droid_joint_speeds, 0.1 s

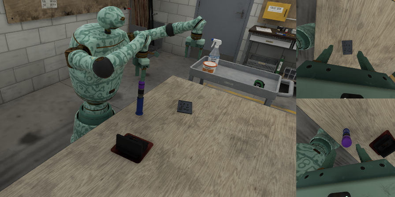R joints 114 24 -75 113 153 -129 79, 416 -62 251, 0 0 -100, 86 -51 0, 62. L joints 126 47 -89 79 157 -141 4, 564 321 310, 0 0 -100, 100 9 0, 76. Torso joints 211. Base. Camera 1035 -1034 784, -43 75 -50, 84 53 9

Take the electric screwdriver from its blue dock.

[-0.08, -0.02, -0.01, -0.02, -0.10, 0.01, -0.03, 0.43, 0.00, 0.00, 0.00, 0.00, 0.00, 0.00, 0.00, 0.31, 0.000, 0.000, 0.000, 0.00]
